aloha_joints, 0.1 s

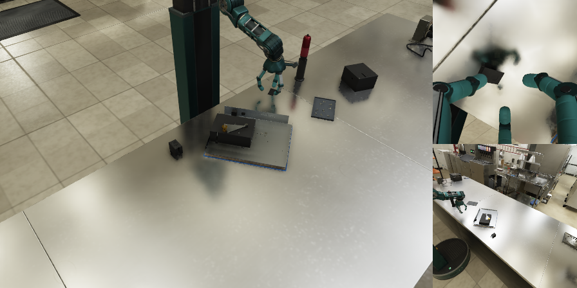R joints 0 2 75 32 -88 68, 358 42 43, 3 -10 -99, 30 -95 10, 60, tips 0 -38 152, 33 19 153, -33 19 153. Torso joints 841. Base. Camera 1154 -1002 932, -54 48 -69, 67 74 0
[0.007, 0.032, 1.302, 0.562, -1.540, 1.183, 0.41, 0.000, -0.038, 0.152, 0.033, 0.019, 0.153, -0.033, 0.019, 0.153, 0.841, 0.000, 0.000, 0.000]

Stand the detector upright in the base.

[0.008, 0.038, 1.270, 0.563, -1.518, 1.170, 0.41, 0.000, -0.038, 0.152, 0.033, 0.019, 0.153, -0.033, 0.019, 0.153, 0.841, 0.000, 0.000, 0.000]
